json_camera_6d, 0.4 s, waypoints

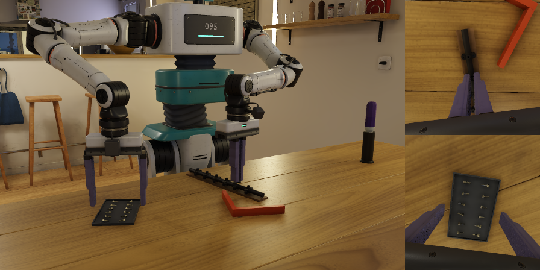R -207 160 927, 1 98 20, 100 -1 4, 112. L 98 119 1073, 0 98 20, -76 13 -64, 7. Base. Camera 379, 0 -98 -20
{"right": {"position": [-0.207, 0.160, 0.927], "rotation": [-0.038, -0.202, 0.979, 0.999, -0.014, 0.036], "gripper": 0.112}, "left": {"position": [0.098, 0.119, 1.073], "rotation": [0.651, 0.152, -0.744, -0.759, 0.132, -0.638], "gripper": 0.007}, "base": [0.000, 0.000, 0.000]}

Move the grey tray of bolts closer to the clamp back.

{"right": {"position": [-0.208, 0.163, 0.927], "rotation": [-0.033, -0.202, 0.979, 0.999, -0.013, 0.031], "gripper": 0.112}, "left": {"position": [0.099, 0.120, 1.073], "rotation": [0.650, 0.152, -0.745, -0.760, 0.132, -0.636], "gripper": 0.000}, "base": [0.000, 0.000, 0.000]}
